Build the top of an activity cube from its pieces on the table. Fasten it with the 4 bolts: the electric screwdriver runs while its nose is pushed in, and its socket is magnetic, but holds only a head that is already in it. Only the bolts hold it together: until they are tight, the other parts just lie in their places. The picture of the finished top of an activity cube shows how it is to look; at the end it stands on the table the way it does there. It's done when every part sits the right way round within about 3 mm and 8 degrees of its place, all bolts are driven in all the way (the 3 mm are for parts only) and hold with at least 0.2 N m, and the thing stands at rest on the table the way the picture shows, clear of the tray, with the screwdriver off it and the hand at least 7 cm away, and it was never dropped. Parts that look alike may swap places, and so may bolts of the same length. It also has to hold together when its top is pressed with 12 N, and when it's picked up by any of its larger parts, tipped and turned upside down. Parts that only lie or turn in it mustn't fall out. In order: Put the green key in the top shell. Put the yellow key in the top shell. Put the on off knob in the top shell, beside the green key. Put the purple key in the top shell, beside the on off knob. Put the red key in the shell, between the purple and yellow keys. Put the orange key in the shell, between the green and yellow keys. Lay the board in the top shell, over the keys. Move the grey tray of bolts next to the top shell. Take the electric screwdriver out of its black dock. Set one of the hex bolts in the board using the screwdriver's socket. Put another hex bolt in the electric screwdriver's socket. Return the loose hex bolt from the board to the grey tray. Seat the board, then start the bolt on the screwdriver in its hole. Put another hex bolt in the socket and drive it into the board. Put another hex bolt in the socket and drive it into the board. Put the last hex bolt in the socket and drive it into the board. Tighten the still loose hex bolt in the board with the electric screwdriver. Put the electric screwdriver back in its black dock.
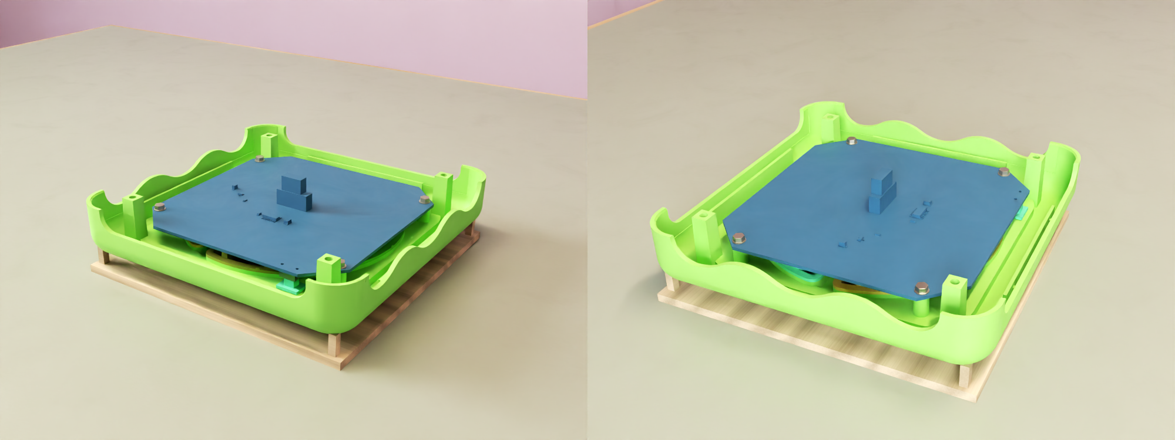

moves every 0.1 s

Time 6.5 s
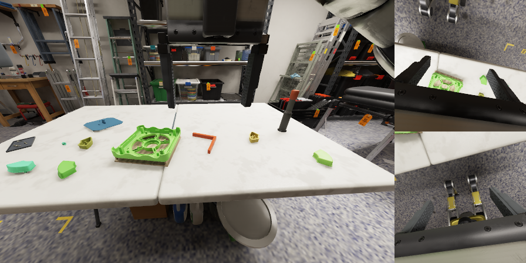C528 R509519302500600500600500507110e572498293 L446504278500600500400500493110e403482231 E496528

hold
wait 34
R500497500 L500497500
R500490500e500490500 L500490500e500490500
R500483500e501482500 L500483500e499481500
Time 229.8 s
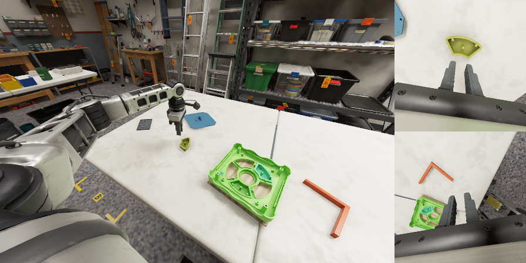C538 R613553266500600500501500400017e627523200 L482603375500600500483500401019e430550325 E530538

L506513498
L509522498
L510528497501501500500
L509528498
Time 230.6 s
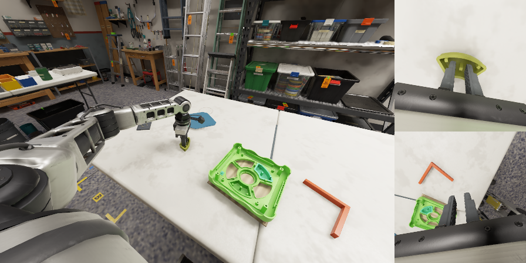C538 R613553266500600500501500400017e627523200 L488621373500600500482500402019e435556325 E530538

L500505500
hold
hold
L500499500500500500481
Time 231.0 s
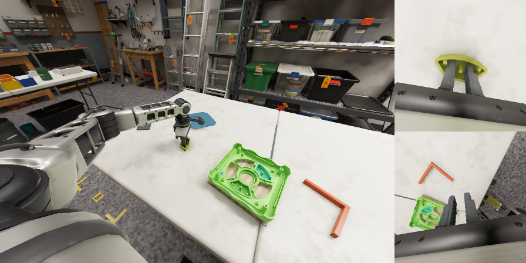C538 R613553266500600500501500400017e627523200 L488622373500600500482500402019e435557325 E530538

hold
hold
hold
hold
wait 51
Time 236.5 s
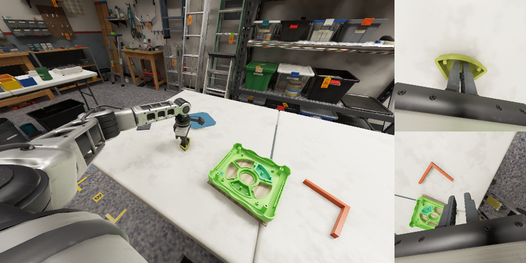C538 R613553266500600500501500400017e627523200 L488622373500600500482500402005e435557325 E530538

L500491500
L501478500500501500500
L501466500500507500500
L500459500500515500500
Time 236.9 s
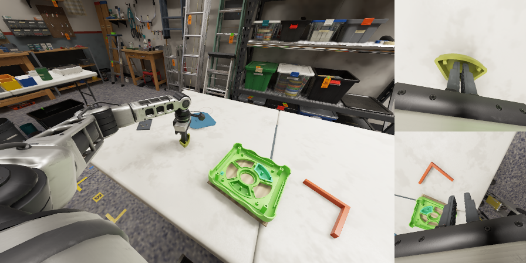C538 R613553266500600500501500400017e627523200 L488613373500600501478501403005e434554325 E530538

L503462497500523500500e498483503
L506471494499528501500
L511484490499530501500
L517494486500531500500
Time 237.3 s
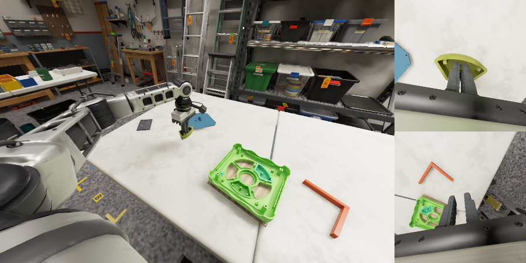C538 R613553266500600500501500400017e627523200 L491601371500600500441500419005e434549326 E530538

L519499484500531500500
L519500484500531500500
L519500484500531500500
L518500484499530500500e507498503
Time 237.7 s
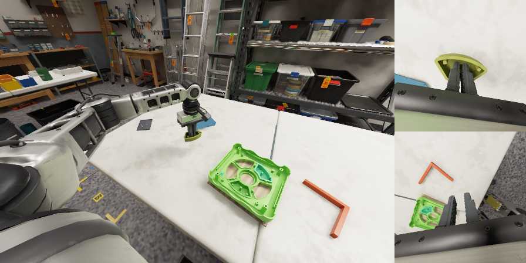C538 R613553266500600500501500400017e627523200 L499601364500600501411500455005e437550327 E530538

L519500484499530500500
L519500484500531500500
L518500484500531500500
L518501484500531500500
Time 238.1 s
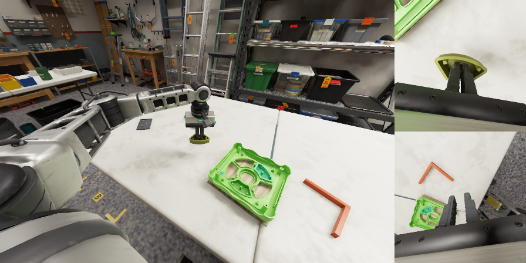C538 R613552266500600500501500400017e627523200 L507600357500600500400500501005e441549329 E530538

L519501484500530500500
L520500484500530500500
L519500484500531500500e513497502
L518500484500531500500
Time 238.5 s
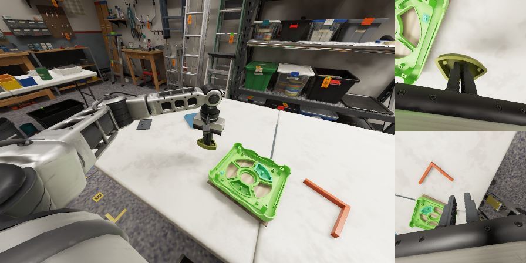C538 R613553266500600500501500400017e627523200 L515600350500600500411499546005e446549329 E530538

L519500484499531499500
L519501484499531500500
L519500484500531500500
L518500484500531500500
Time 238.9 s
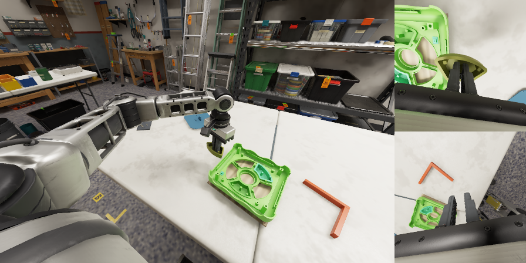C538 R613553266500600500501500400017e627523200 L524601343500600500443500582005e453550330 E530538

L518500484500530500500
L519499484500530500500
L519499484500531499500
L519500485500531499500e517496500
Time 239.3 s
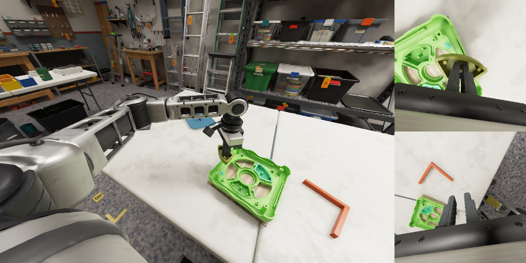C538 R613553266500600500501500400017e627523200 L532601336500600500486500599005e460550330 E530538

L518501485500531500500
L517502485500530500500
L512511490500525500500
L505521496500518500500
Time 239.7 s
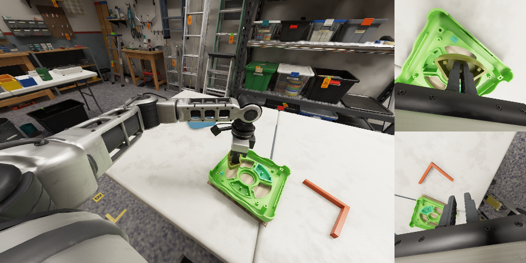C538 R613553266500600500501500400017e627523200 L539603330500600500530500595005e467550330 E530538

L501525499500510500500
L500522500
L500513500
hold
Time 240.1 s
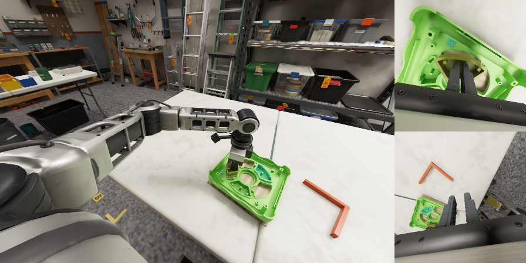C538 R613553266500600500501500400017e627523200 L539612330500600499538501592005e468554329 E530538

hold
hold
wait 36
L500502500
L501504500
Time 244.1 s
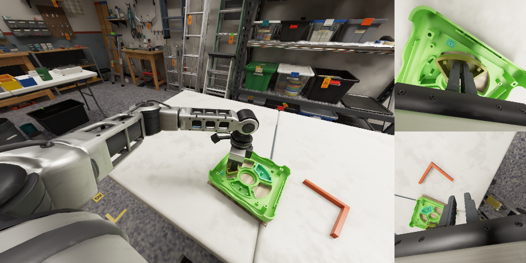C538 R613553266500600500501500400017e627523200 L539612330500600500538500592005e467554329 E530538

L501506500
L500506500500500499500
L500505500
L500504500
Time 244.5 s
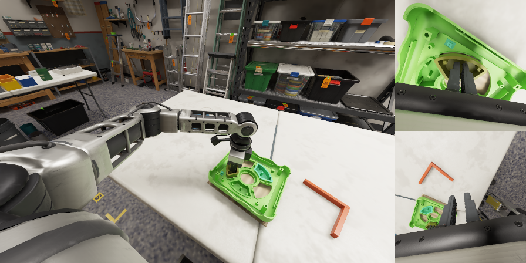C538 R613553266500600500501500400017e627523200 L539614330501600500538500592005e467555328 E530538

L500505500
L500505500
L500505500
L500506500
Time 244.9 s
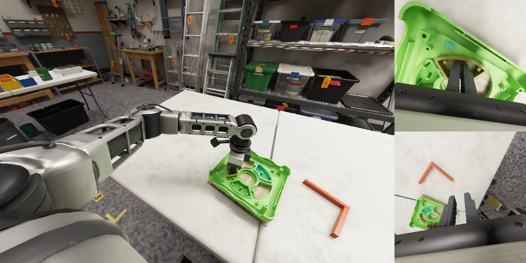C538 R613553266500600500501500400017e627523200 L539617330501600499538500592005e467556328 E530538

L500506500
L500505500
L500505500
L500505500
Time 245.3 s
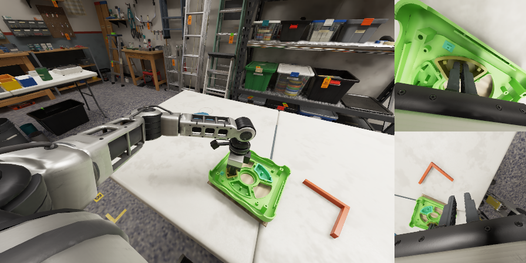C538 R613553266500600500501500400017e627523200 L539619330501600500538500592005e468557328 E530538

hold
hold
hold
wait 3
L500500500500500500514
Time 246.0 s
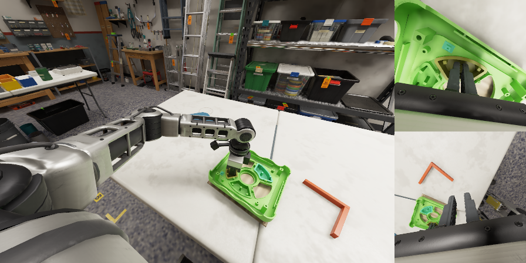C538 R613553266500600500501500400017e627523200 L539620330501600500538500592006e468558327 E530538

L500500500500500500512
hold
hold
L500497500
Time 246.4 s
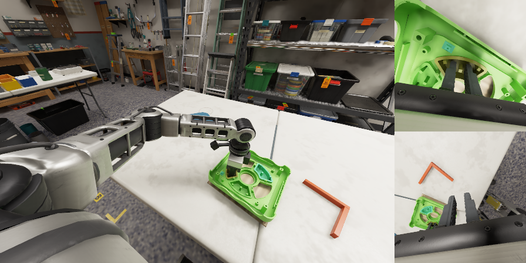C538 R613553266500600500501500400017e627523200 L539620330501600500538500592017e468558327 E530538

L500487500
L500478500
L500475499e500485504
L499478500
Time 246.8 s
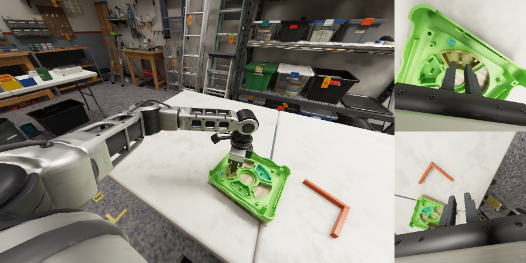C538 R613553266500600500501500400017e627523200 L540611330501600500538500592017e467554329 E530538

L499487500
hold
hold
hold
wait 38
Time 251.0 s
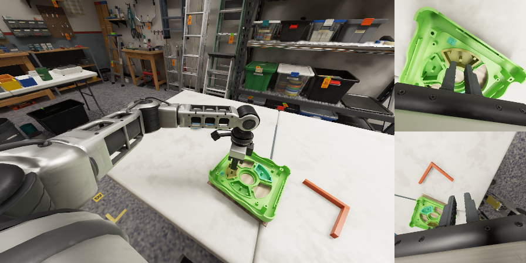C538 R613553266500600500501500400017e627523200 L539609330501600500538500592017e467552329 E530538

E491500
E467500
E435500
E402500
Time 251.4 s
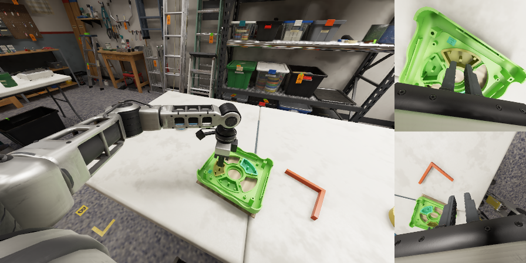C538 R605553284500600500517500402017e630523221 L521609334501600500522500598017e450552321 E520538

E379500
E369500
E375500
E396500
